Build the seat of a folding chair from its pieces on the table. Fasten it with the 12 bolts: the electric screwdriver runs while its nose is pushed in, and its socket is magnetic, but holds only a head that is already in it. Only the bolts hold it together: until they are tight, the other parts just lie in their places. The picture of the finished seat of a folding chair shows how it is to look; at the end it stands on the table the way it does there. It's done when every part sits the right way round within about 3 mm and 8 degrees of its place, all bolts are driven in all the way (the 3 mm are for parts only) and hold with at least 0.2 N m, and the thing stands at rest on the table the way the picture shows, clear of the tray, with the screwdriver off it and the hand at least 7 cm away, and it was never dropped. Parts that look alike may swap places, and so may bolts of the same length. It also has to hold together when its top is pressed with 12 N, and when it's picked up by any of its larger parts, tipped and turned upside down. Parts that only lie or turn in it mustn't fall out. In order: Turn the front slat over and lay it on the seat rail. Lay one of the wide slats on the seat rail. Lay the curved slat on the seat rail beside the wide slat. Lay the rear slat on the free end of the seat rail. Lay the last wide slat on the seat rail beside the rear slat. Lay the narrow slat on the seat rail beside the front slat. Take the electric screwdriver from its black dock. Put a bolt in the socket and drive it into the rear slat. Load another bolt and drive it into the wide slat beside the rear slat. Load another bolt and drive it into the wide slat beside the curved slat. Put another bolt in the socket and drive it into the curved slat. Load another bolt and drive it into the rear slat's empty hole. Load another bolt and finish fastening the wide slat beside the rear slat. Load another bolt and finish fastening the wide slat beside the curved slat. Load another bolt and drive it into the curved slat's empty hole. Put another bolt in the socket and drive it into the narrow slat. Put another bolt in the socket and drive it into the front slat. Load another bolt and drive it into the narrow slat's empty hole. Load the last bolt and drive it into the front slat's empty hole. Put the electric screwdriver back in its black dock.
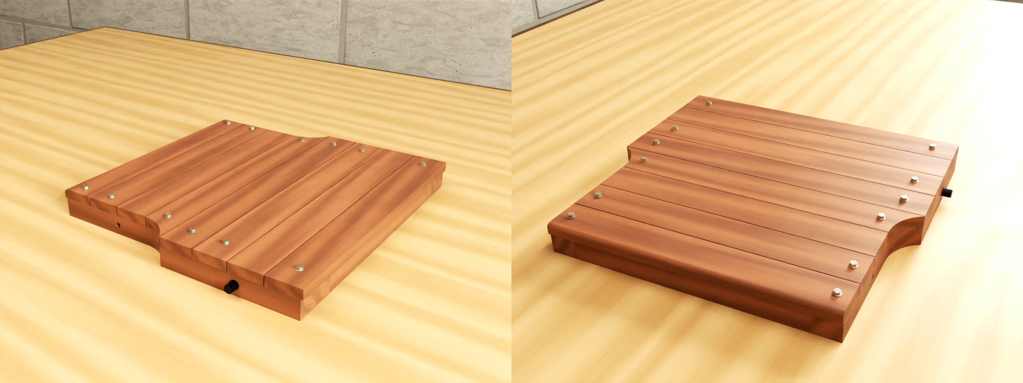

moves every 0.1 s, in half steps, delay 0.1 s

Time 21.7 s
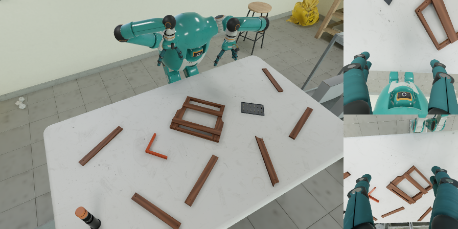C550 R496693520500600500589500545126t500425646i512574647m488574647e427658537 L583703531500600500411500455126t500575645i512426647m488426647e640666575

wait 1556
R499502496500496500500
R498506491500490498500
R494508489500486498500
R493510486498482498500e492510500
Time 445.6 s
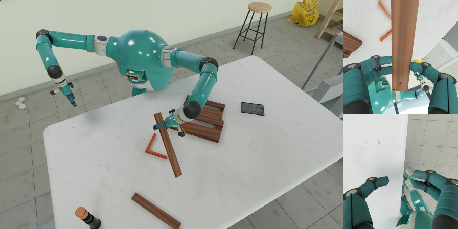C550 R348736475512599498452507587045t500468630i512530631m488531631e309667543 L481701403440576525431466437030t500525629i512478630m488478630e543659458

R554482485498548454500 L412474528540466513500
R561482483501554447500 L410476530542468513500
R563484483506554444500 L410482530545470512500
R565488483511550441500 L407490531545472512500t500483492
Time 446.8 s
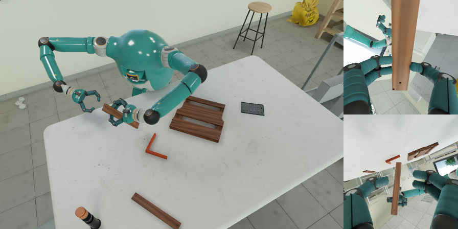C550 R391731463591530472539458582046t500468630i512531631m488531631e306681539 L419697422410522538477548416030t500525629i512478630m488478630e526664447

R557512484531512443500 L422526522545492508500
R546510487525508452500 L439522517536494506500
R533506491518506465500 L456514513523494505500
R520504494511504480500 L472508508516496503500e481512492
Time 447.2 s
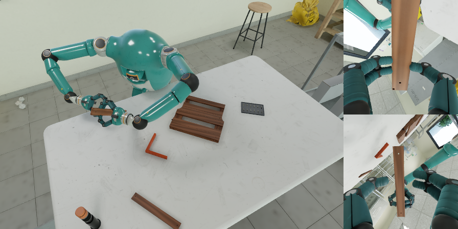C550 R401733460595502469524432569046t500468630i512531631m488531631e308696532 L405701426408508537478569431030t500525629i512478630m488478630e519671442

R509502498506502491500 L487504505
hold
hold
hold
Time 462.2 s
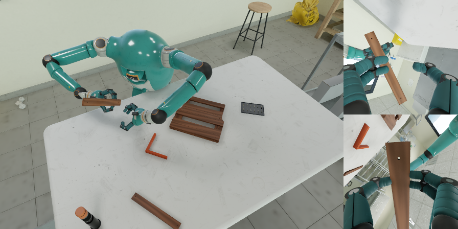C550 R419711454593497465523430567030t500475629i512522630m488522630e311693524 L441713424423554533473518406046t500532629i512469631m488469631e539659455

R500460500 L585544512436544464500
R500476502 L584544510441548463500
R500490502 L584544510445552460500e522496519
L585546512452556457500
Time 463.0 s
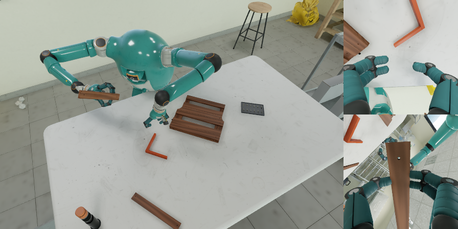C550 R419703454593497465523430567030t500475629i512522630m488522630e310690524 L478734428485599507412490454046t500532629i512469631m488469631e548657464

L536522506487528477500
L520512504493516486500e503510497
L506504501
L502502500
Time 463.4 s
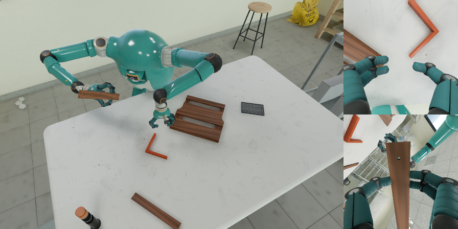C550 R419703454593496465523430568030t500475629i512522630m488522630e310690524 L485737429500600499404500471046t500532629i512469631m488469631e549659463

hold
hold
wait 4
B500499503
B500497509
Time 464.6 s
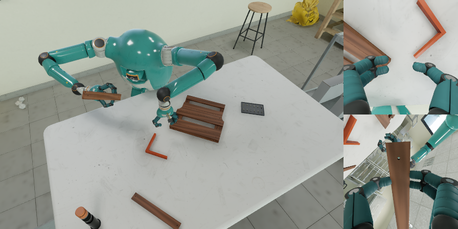C550 R423703453596497471518430569030t500475629i512522630m488522630e310690516 L491738433500600499407500464046t500532629i512469631m488469631e552659472

B500487542
B501485548
B501483554
B501482559
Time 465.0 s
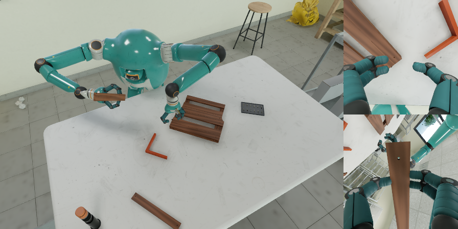C550 R432703452599497485508430571030t500475629i512522630m488522630e311690498 L502738442500600499413500451046t500532629i512469631m488469631e557659489

B501481564
R500500500 B501480568
B501478572
B501477575
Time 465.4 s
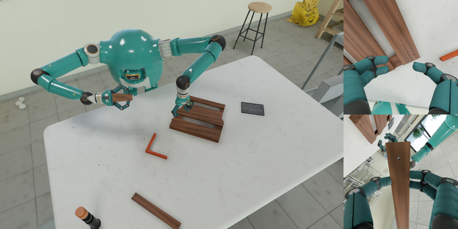C550 R445703453600497505494430571030t500475629i512522630m488522630e318690473 L516738457500600499424500435046t500532629i512469631m488469631e560659514

B502476578
B502476580
B502475583
B502475584
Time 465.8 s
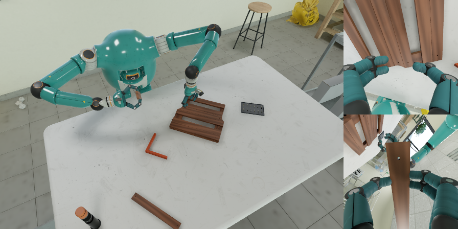C550 R460703457596496529477430567030t500475629i512522630m488522630e331690446 L528738479500600499442500418046t500532629i512469631m488469631e557659545

R500500500500502500500 B502474585
B502474585
B502474585
B502475584
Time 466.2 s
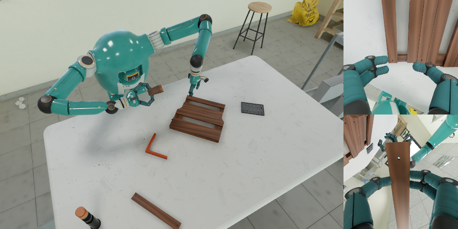C550 R474703466585496552461430559030t500475629i512522630m488522630e352690423 L534738504500600499465499406046t500532629i512469631m488469631e546659575

R500500500 B502476582
B501476579
B501476577
B501477575
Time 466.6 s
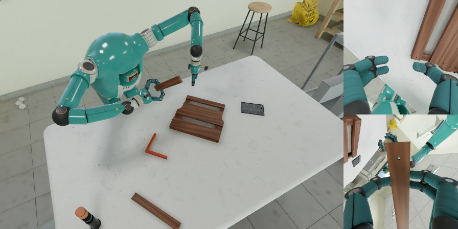C550 R485703477570496571448430548030t500475629i512522630m488522630e377690405 L534738528500600499489499401046t500532629i512469631m488469631e528659600

B502479571
B501480567
B501481563
B501483557
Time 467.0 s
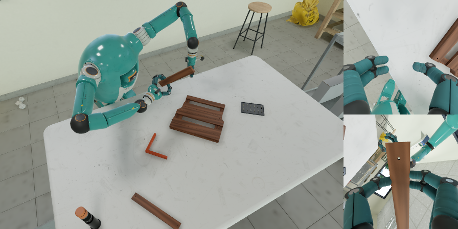C550 R492703488554496584439430536030t500475629i512522630m488522630e401690396 L530738548500600500509500400046t500532629i512469631m488469631e509659618

B501484552
B500486547
B500488541
B500490534
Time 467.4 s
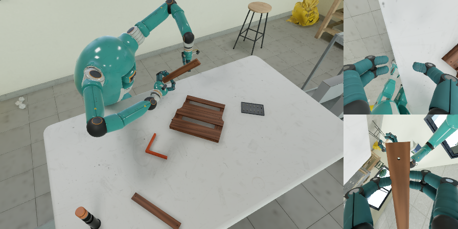C550 R496703497541496591434430527030t500475629i512522630m488522630e419690393 L524738562501600500523500403046t500532629i512469631m488469631e494659627

B500491527
B500493521
B500496515
B500498508
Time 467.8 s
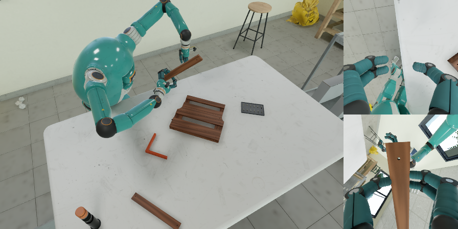C550 R497703500536496593433430523030t500475629i512522630m488522630e426690392 L521737567501600500530500404046t500532629i512469631m488469631e487659630

hold
hold
hold
hold
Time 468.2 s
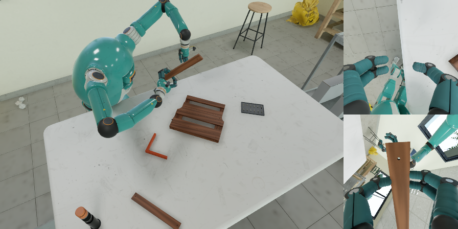C550 R497703501535496594432430523030t500475629i512522630m488522630e427690392 L521738568500600500530500405046t500532629i512469631m488469631e486659631

hold
hold
hold
hold
hold
hold
hold
hold
hold
hold
hold
hold
hold
hold
hold
hold
hold
Ri500486493
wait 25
R503504497495500503500
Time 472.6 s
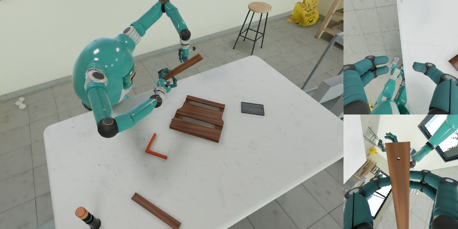C550 R497703501535496594432430523030t500475629i512522630m488522630e427690392 L521738568500600500530500405046t500532629i512469631m488469631e485659631

R504508491490500510500
R508512481482502517500
R514518472476504524500
R518526465469506530500
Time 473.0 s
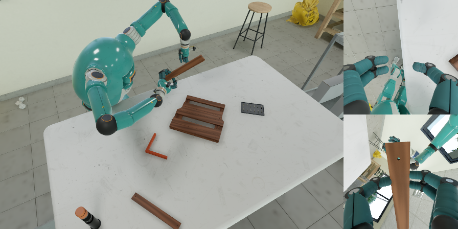C550 R498706498536509593439426530030t500475629i512522630m488522630e427679392 L521738568500600500530500405046t500532629i512469631m488469631e485659631

R519534461462508535500e502406521
R521538458459510538500e508412528
R526540456459514540500
R526542456459516538500
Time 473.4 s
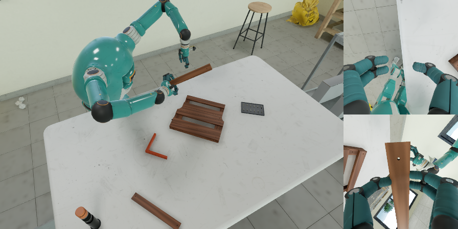C550 R502713491535537586458424550030t500475629i512522629m488522630e427664396 L521737568501600500530500405046t500532629i512469631m488469631e486658631

R525542458457518536500e533410564
R525546460456520535500e539428568
R526548463456522533500i500487494e546440571
R524550464456524531500e551452577
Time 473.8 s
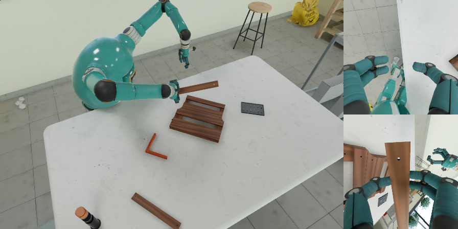C550 R508725480529574561490439578030t500475629i512522629m488522630e437644412 L520738568500600500530500405046t500532629i512469631m488469631e485659631

R524552464457524530500e554464579
R525560462455526527500e558480580
R526560463454526523500e561494579
R524562464457526519500e560508572
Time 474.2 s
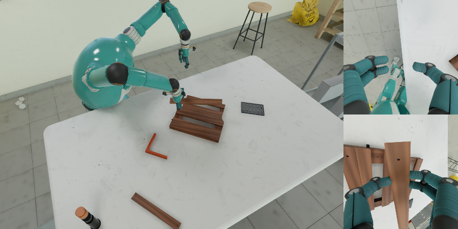C550 R513735472521592534513463592030t500475629i512522629m488522630e446639424 L521738568501600500530500405046t500532629i512469631m488469631e485659631

R519560467462524516500e556520563
R514552474469520512500e545526549
R510544482476514507500e536528532
R506530491487508503500
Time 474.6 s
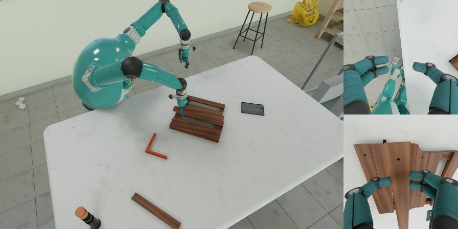C550 R517748464511599504532493594030t500475629i512522629m488522630e457643437 L521738568500600500530500405046t500532629i512469631m488469631e485659631

R503518497493504503500i500487495e513514505
R500510500
R500502500
hold
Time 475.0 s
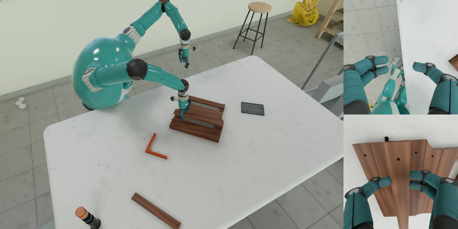C550 R518753462509600496536500593030t500475629i512522629m488522630e461647439 L521737568501600500530500405046t500532629i512469631m488469631e485658631

hold
hold
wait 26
Ri500487496
hold
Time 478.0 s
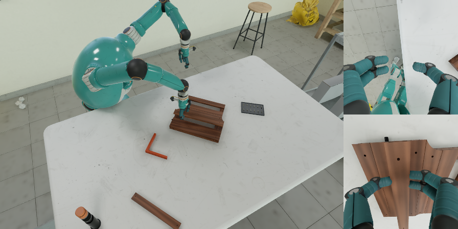C550 R518753462509600497536500593030t500475629i512522629m488522630e461647439 L521738568500600500530500405046t500532629i512469631m488469631e486658631

Rm500486493
Ri500487495
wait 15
R500504500
R500510500501500504500
